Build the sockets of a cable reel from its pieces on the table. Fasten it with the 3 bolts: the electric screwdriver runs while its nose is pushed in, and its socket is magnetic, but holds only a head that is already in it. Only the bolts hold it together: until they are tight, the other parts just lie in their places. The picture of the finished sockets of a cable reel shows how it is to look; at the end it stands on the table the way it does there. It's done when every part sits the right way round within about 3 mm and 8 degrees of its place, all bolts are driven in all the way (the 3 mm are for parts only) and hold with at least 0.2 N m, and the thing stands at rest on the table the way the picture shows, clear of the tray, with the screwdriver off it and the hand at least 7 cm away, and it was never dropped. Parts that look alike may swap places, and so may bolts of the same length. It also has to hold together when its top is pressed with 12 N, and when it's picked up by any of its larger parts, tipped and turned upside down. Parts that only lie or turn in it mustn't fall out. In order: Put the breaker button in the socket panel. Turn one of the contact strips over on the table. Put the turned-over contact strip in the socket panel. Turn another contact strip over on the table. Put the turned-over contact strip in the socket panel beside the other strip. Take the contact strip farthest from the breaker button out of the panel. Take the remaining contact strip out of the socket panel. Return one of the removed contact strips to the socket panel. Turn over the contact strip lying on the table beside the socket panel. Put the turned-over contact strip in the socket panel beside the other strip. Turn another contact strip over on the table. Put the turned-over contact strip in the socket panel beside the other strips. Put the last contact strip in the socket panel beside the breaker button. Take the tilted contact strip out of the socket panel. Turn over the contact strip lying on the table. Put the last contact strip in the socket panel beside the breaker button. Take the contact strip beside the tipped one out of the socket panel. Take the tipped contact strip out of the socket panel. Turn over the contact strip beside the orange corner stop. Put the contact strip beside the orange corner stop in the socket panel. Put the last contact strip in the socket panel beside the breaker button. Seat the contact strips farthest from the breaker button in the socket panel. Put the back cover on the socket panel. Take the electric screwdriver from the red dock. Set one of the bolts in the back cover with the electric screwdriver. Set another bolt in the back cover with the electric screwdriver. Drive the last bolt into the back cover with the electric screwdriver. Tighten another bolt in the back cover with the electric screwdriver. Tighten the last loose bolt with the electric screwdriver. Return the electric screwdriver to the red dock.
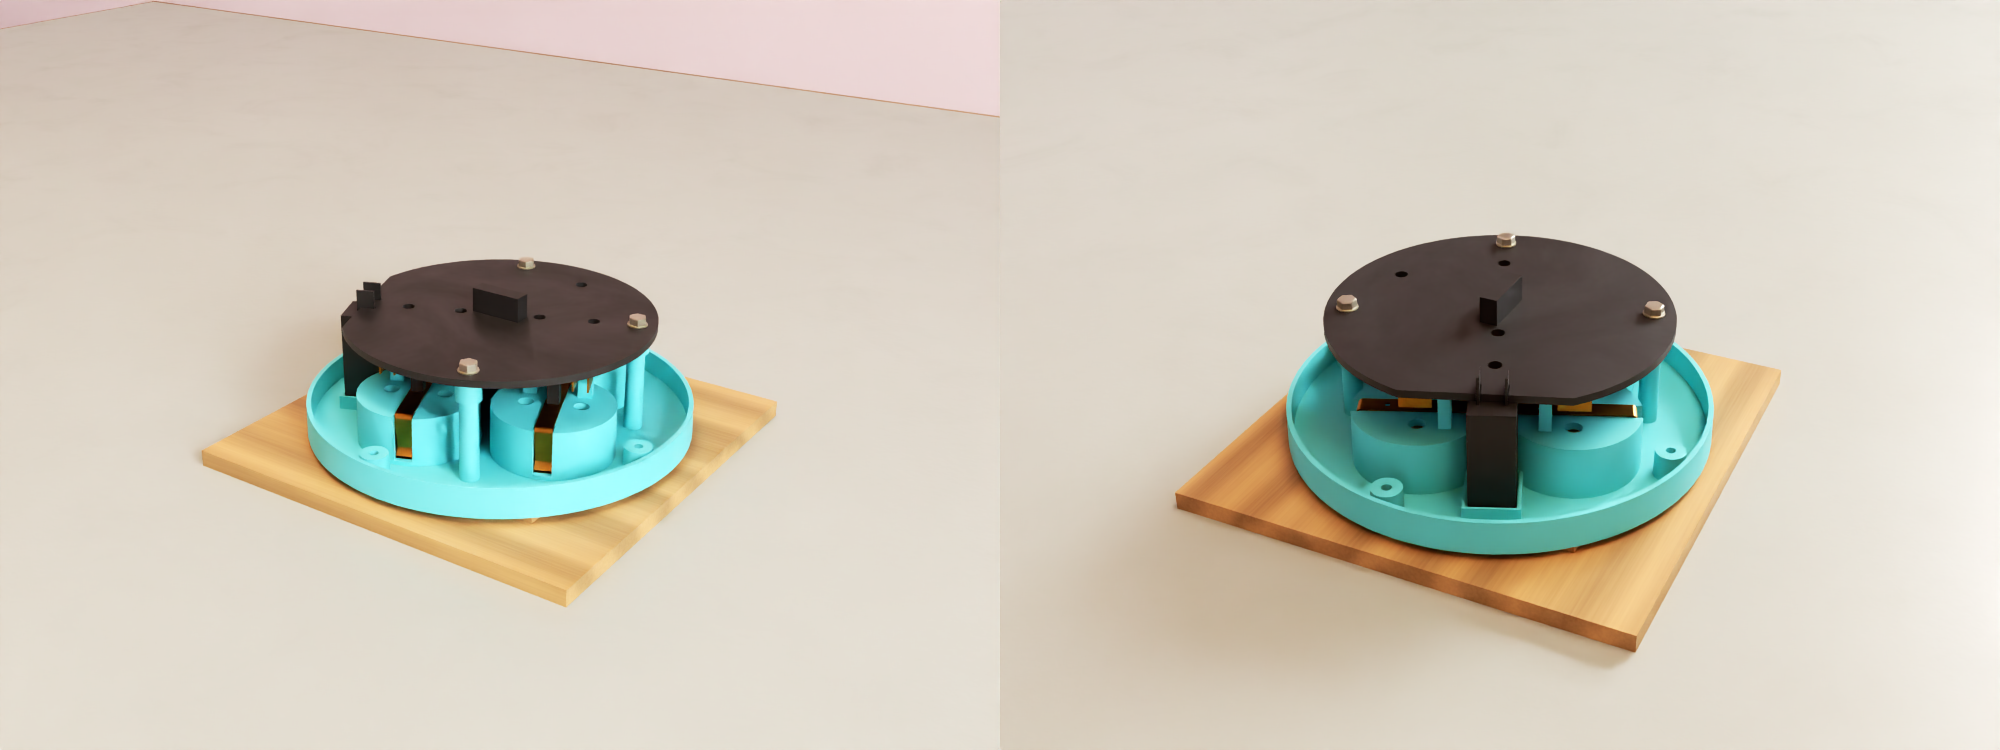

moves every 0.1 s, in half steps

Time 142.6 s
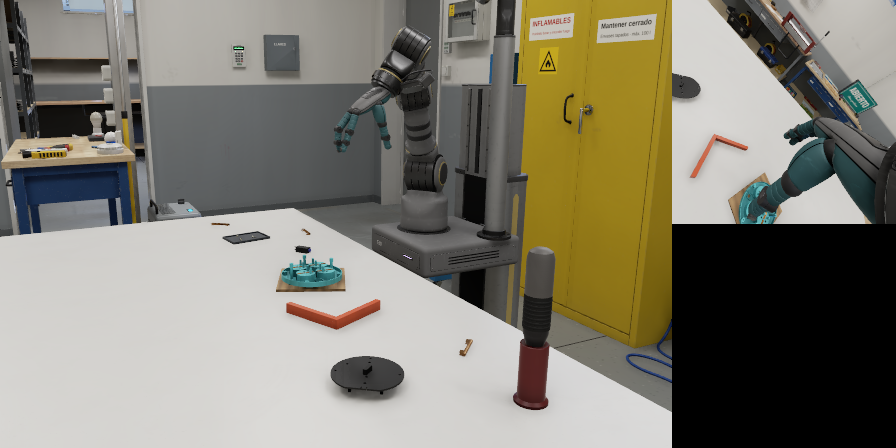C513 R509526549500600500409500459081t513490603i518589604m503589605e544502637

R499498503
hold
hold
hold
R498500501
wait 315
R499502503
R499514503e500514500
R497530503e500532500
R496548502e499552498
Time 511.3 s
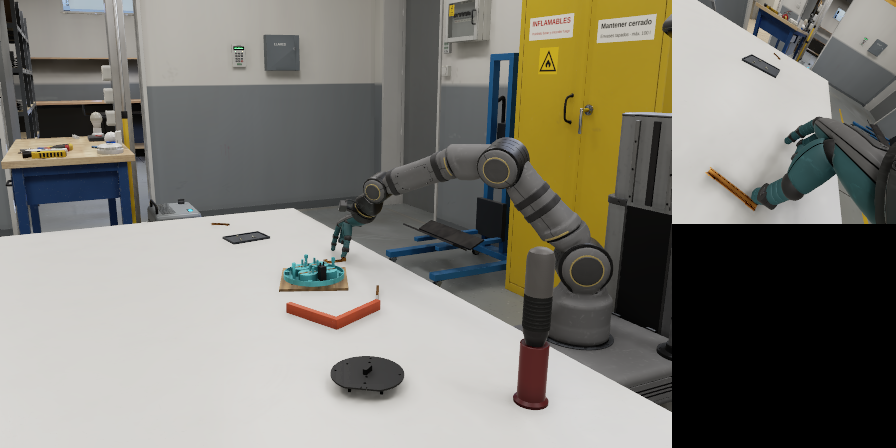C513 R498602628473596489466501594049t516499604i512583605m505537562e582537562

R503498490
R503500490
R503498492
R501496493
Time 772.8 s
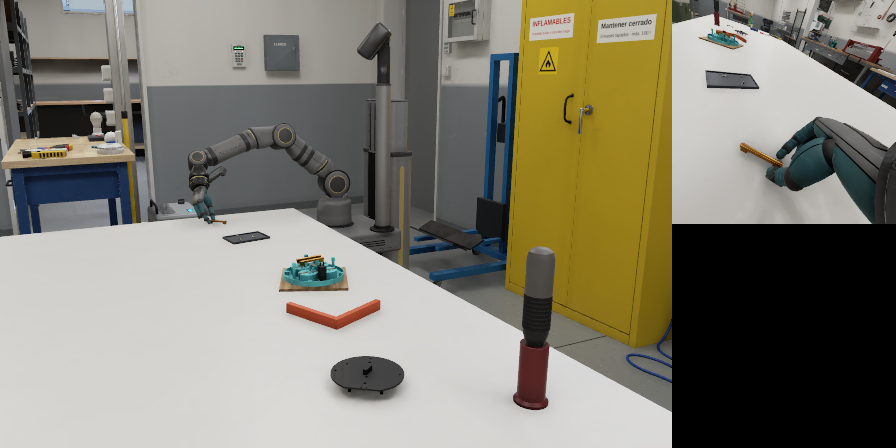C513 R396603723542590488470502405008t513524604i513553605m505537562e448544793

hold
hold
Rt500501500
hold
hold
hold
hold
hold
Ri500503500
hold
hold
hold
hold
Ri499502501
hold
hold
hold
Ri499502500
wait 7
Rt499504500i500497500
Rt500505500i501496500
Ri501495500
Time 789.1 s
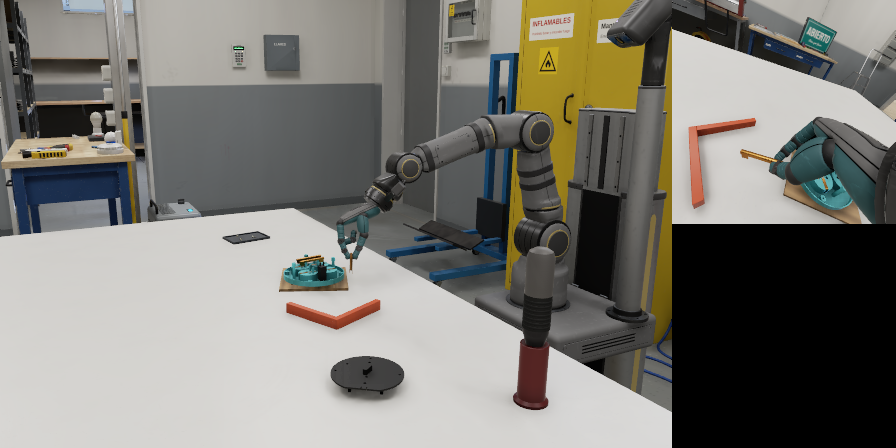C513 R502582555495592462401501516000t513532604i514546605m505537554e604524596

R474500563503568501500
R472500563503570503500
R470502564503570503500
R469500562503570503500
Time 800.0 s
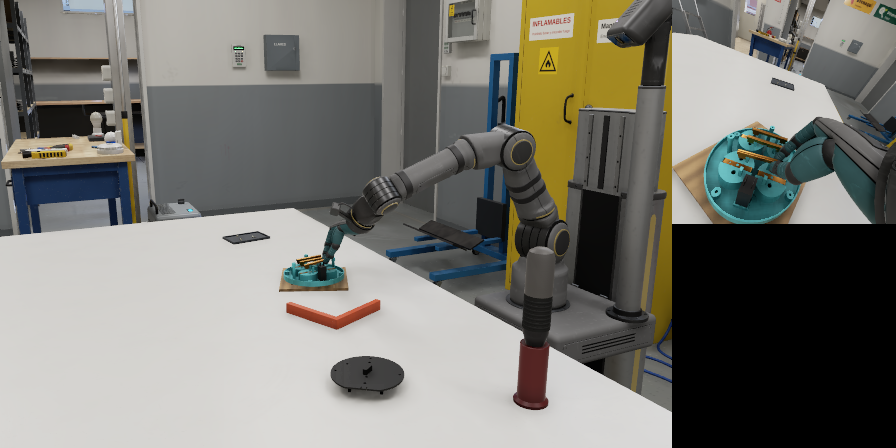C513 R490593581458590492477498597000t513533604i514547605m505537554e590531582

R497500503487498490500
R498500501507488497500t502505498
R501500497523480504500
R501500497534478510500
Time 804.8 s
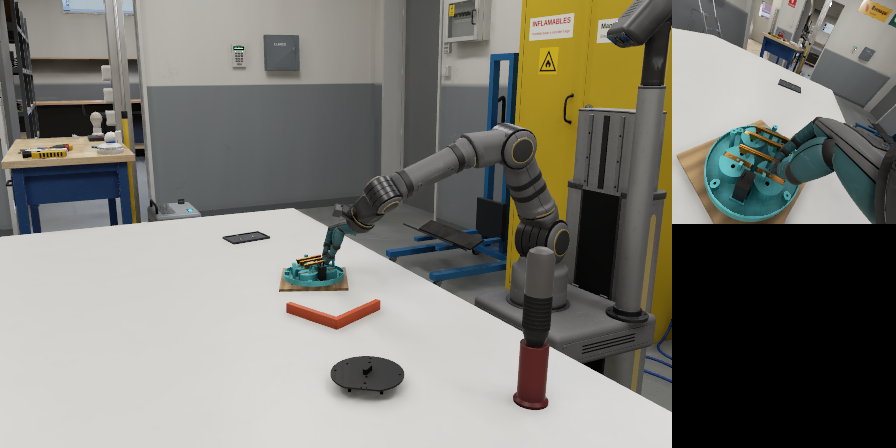C513 R490593581461592492468495595000t513533604i514547605m505537554e591530583

R497498499508504493500
R497498499520498496500
R498498496522494502500t501505498
R500498500506498498500
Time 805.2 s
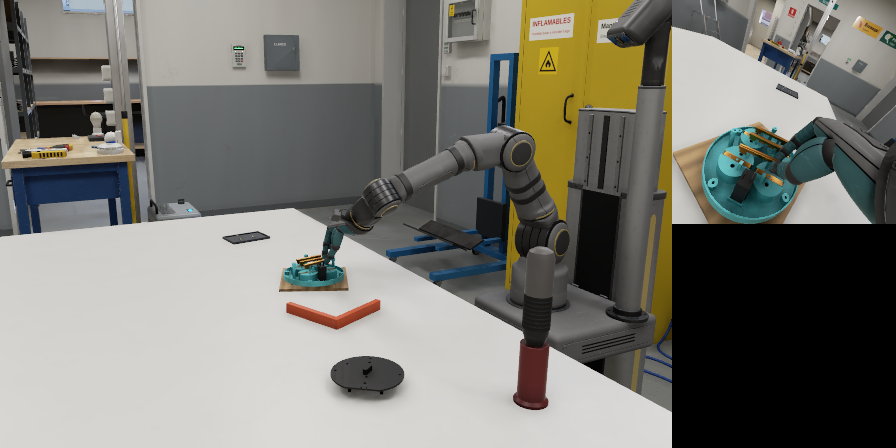C513 R490593581463593500467486593000t513533604i514547605m505537554e590532582

R499498503486506493500
R496498506471514486500
R498498505471514486500
R498498501491504495500
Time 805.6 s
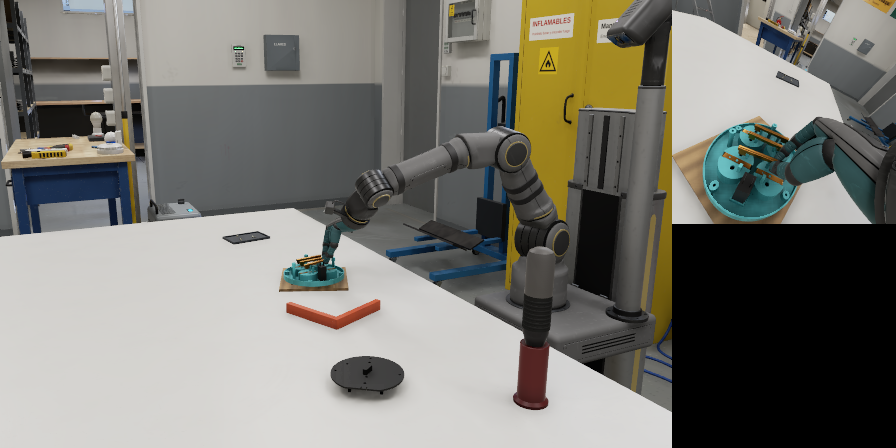C513 R490593581469594490473501596000t513533604i514547605m505537554e588532583

R501498497514492503500
R501500497530484510500
R502500499530484510500
R500500500510494503500
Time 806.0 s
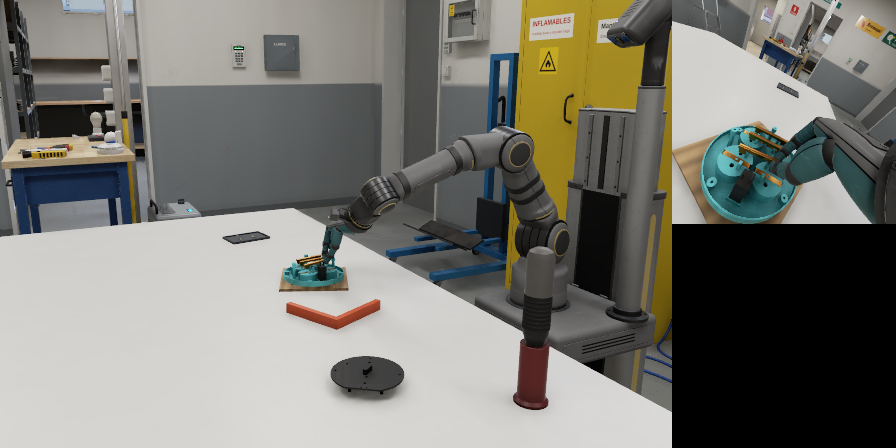C513 R490592581465594500466487593000t514533604i514547605m505537554e589532582

R499500503486506493500
R498498505471516486500
R498498505471514486500
R498498501491504495500
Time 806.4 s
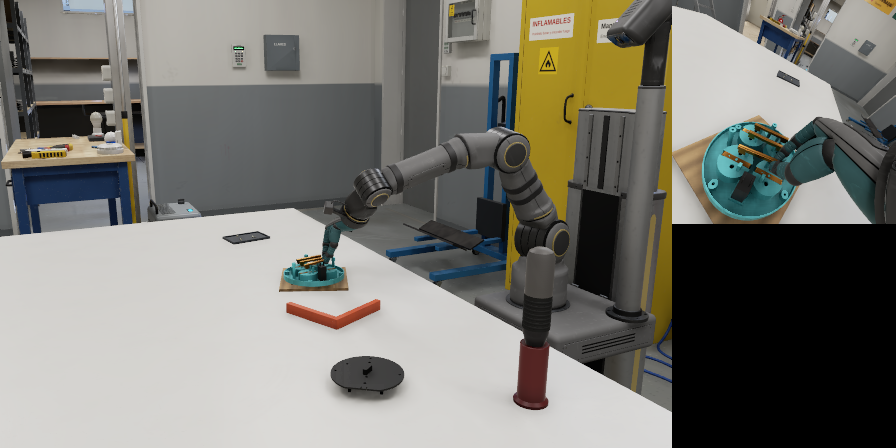C513 R490592581471595490472501596000t514533604i514547605m505537554e587532583

R499498498515490505500t500505499
R502500495531482511500
R501500497530484510500
R500500500509496501500
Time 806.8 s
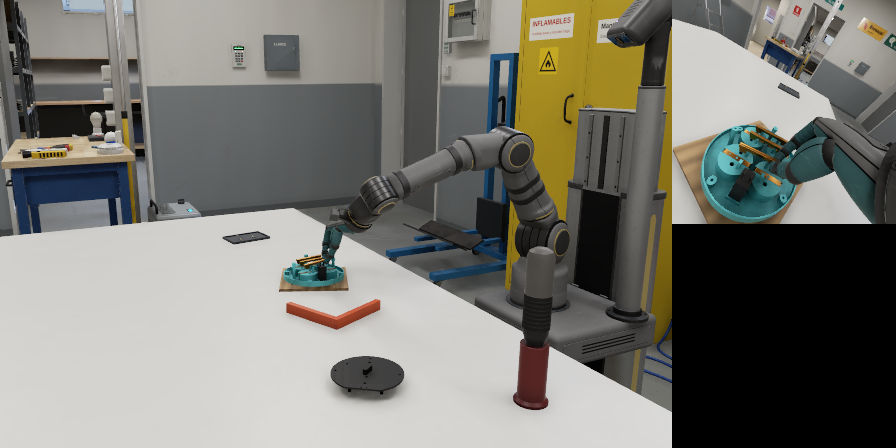C513 R490592581467594501465487593000t513533604i514547605m505537554e589532582

R499500503486508493500
R498500505469516489500
R500502504470514490500
R502502504489504500500
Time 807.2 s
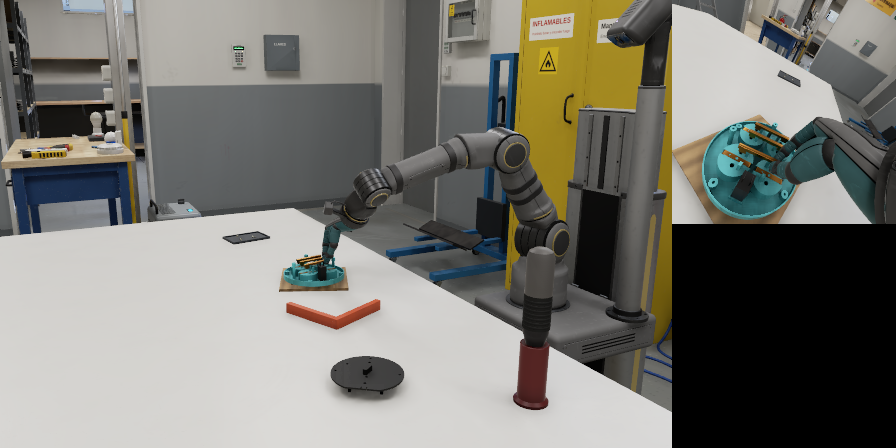C513 R490593581472595490471501596000t513533604i514547605m505537554e587533583

R502502499507494508500
R501500497515492509500
hold
hold
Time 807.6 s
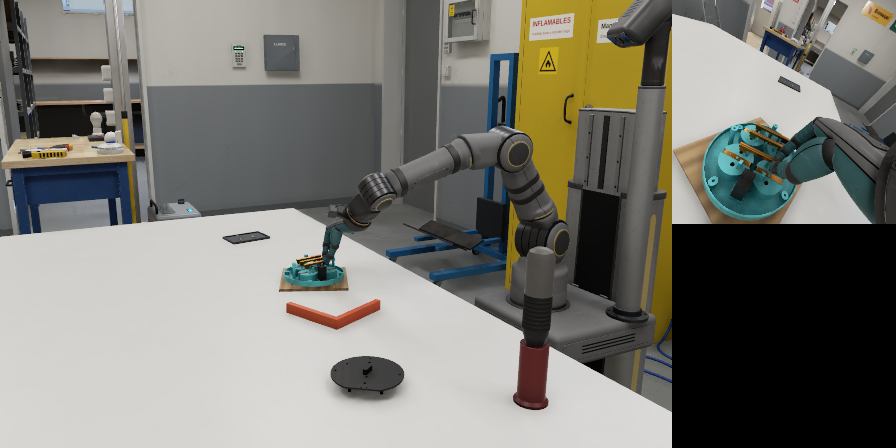C513 R490593581468594494468495595000t513533604i514547605m505537554e589532582

hold
hold
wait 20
R501500502500498500500t500504499i500496499
R499500503500494500500t500501500i500499500
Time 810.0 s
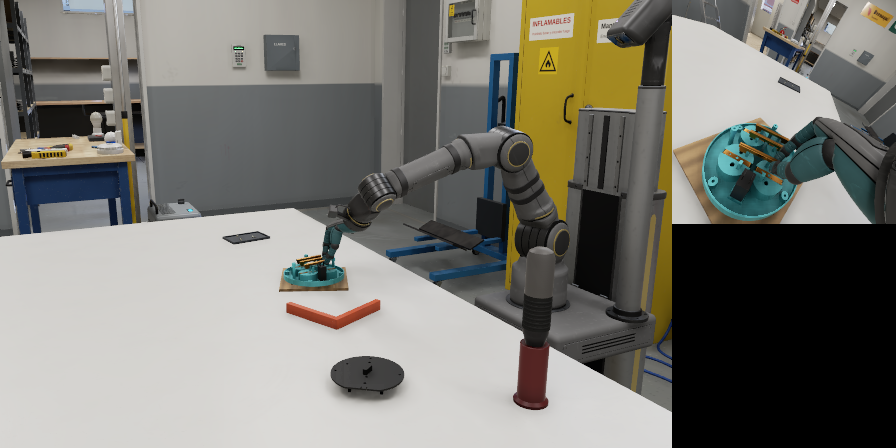C513 R490593581468594495468494594000t513533604i514547605m505537554e589532582

R499500503500490500500t500499500i500501500
R499500503500486500500t500499500i500501500
R499500503500486500500t500498500i500502500
R499500503500490500500t500497500i500503500
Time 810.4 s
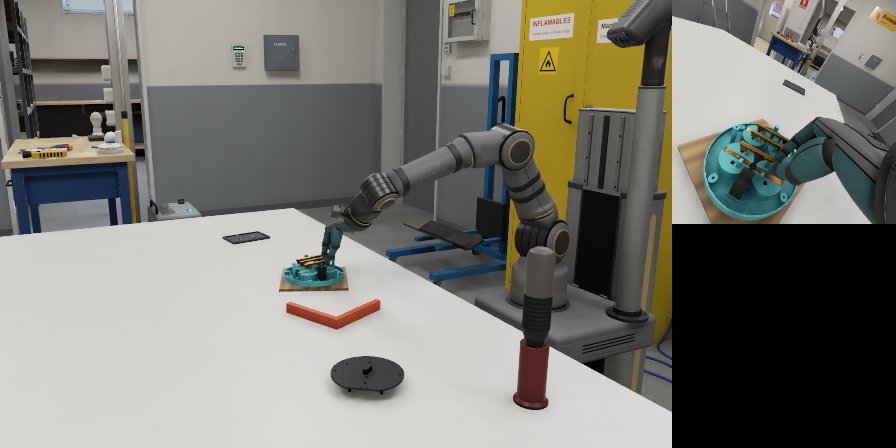C513 R490593581468594493461494592000t513531604i514548605m505537554e590531584

R499498503500494500500
Rt500498500m500500501
Rt500498500m500500504
Ri499501500
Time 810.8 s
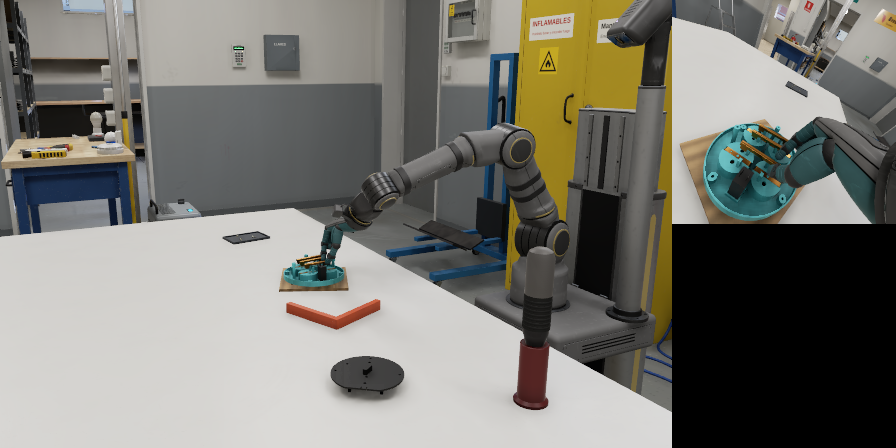C513 R490593581468594492459494591003t513528604i514551605m505537556e590530584

hold
Rt500499500m500500502
Ri500501500m500500502
hold
R500496500m500500502
R501490502
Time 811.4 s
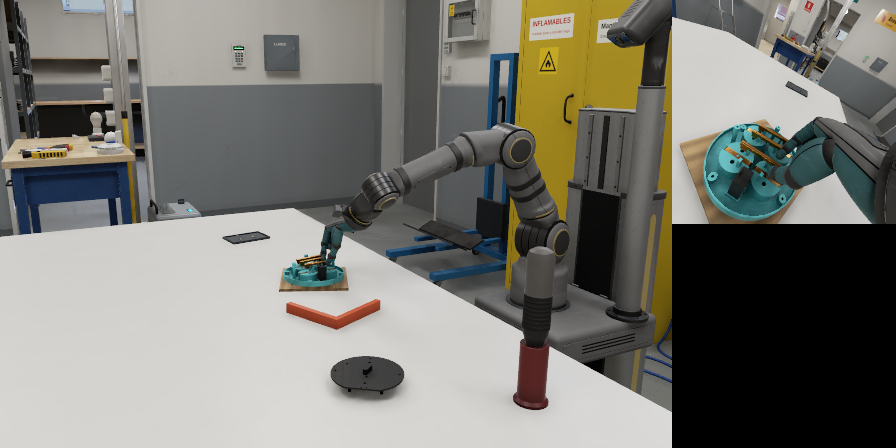C513 R490593581468594492459494591005t513527604i513552605m505537560e590530584

R503478501m500500502
R503468501
R500466500
R498470501
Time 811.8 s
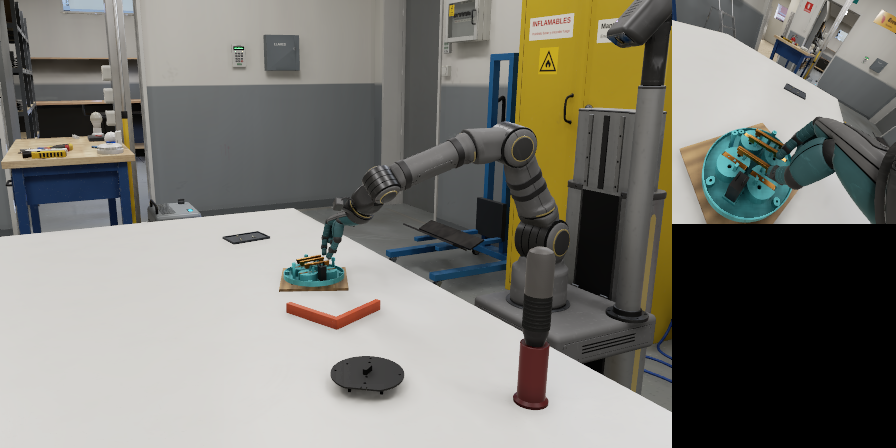C513 R490588581468594492459494591005t513527604i513552605m506537562e592530585

R498480501
hold
hold
hold
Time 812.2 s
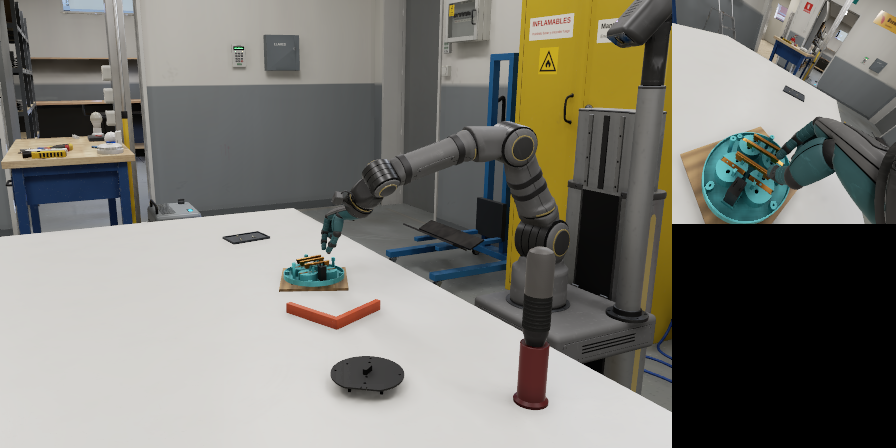C513 R490586581468594492459494591005t513527604i513552605m506537562e592529585

hold
R498500501
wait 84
R500492500
R501476502
R501452502
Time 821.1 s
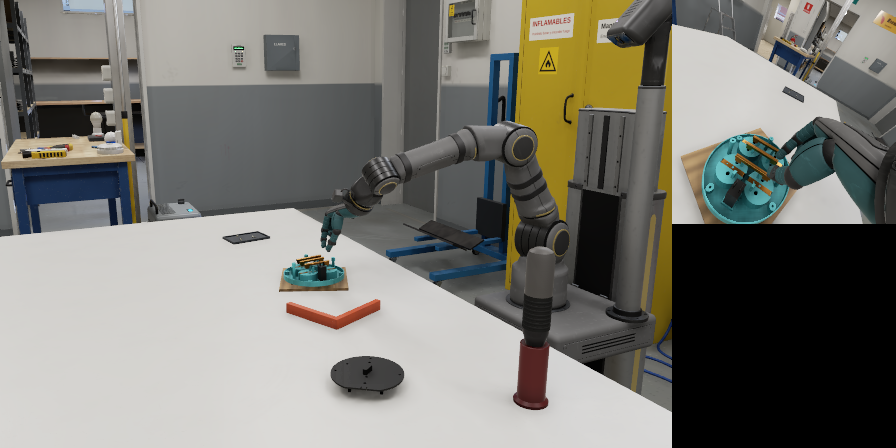C513 R490584581468594492459494591005t513527604i513552605m506537562e592529585

R501426502
R500408500
R501400497
R501410497
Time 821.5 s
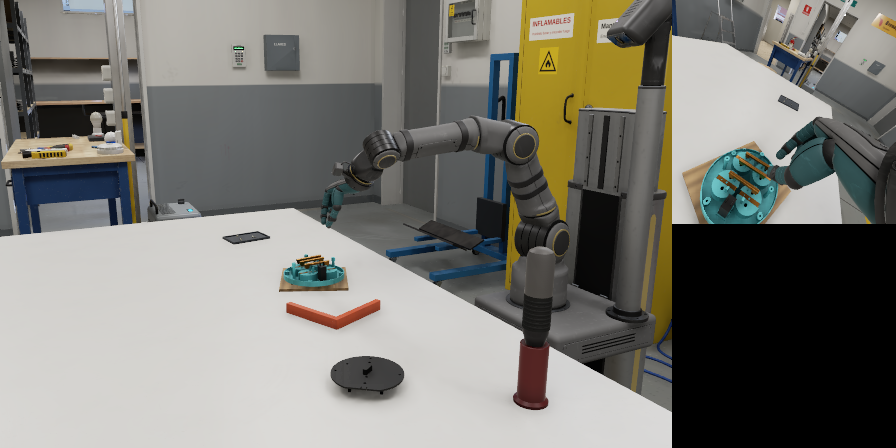C513 R490569581468594492459494591005t513527604i513552605m506537562e593529587

R499434498
R499460498
R497480499
hold
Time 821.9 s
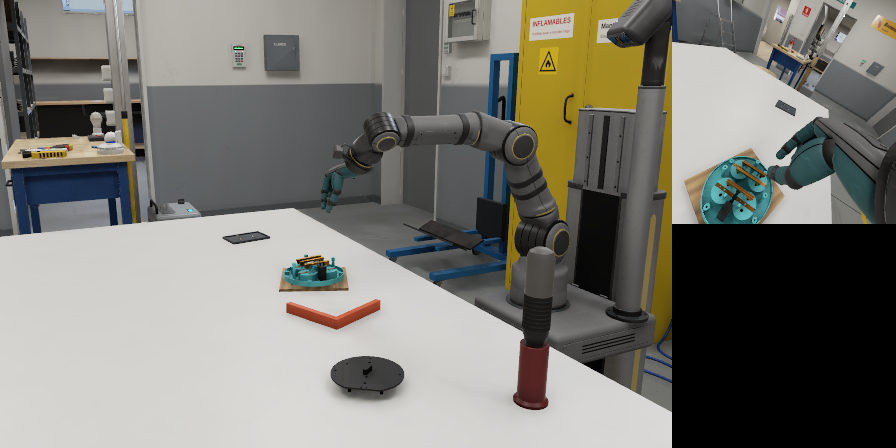C513 R490562581468594492459494591005t513527604i513552605m506537562e592529586

hold
hold
R501500502
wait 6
B501503500
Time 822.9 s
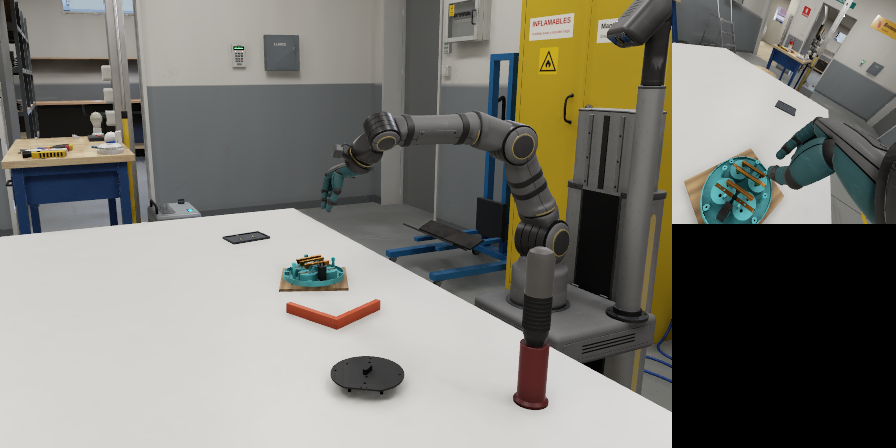C513 R491562581468594492459494591005t513527604i513552605m506537562e592529587

B502510500
R499500498 B503517500
B504524499
B506531499
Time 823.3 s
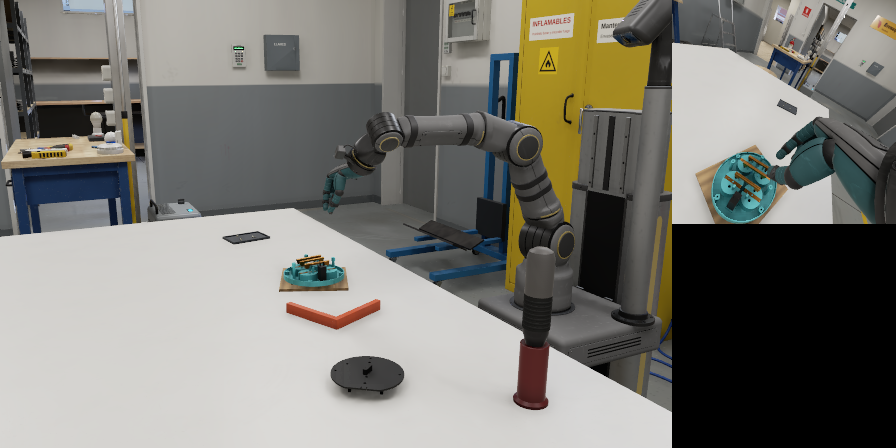C513 R492562575468594492459494591005t513527604i513552605m506537562e594529580

B508538499
B509544499
B509549499
B510555499
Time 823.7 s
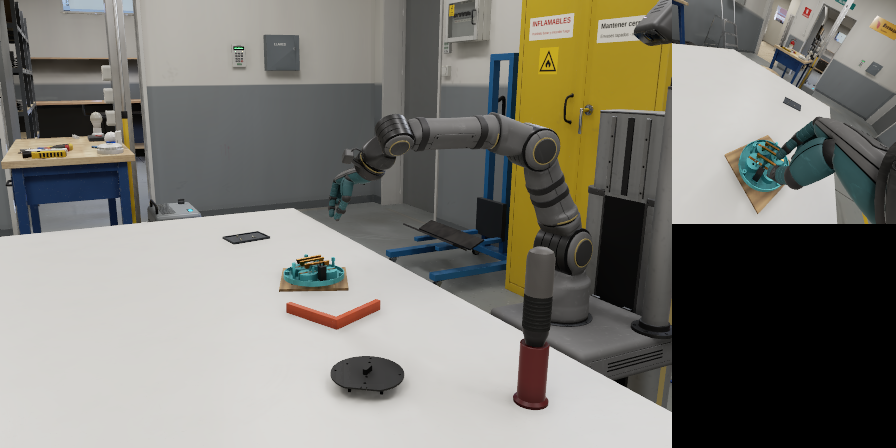C513 R496562558468594492459494591005t513527604i513552605m506537562e598529563

B511560499
B513564498
B513567498
B514570498
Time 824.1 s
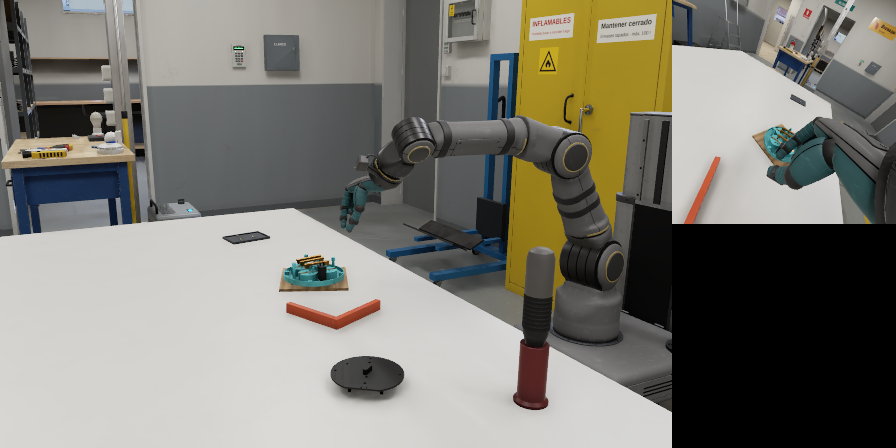C513 R501562532468594492460494591005t513527604i513552605m506537562e603529537

B514572499
B514573499
B514574498
B514575498
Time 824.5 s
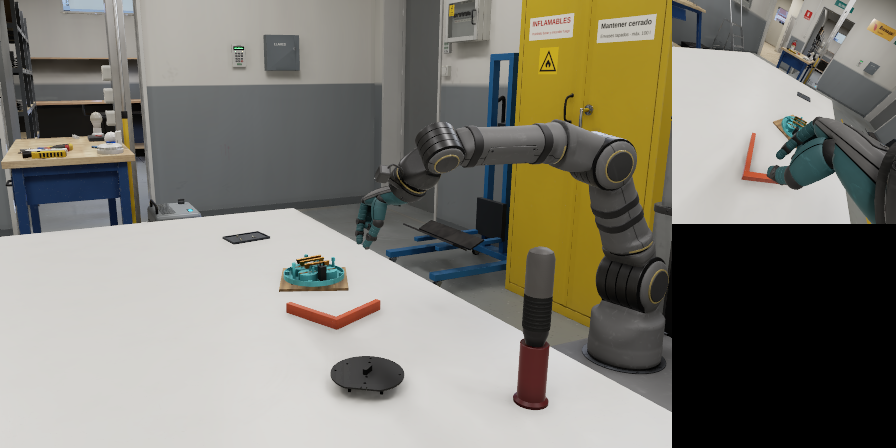C513 R508562503468594492460494592005t513527604i513552605m506537562e610529507

B514574498
B514572498
B514570499
B513567499
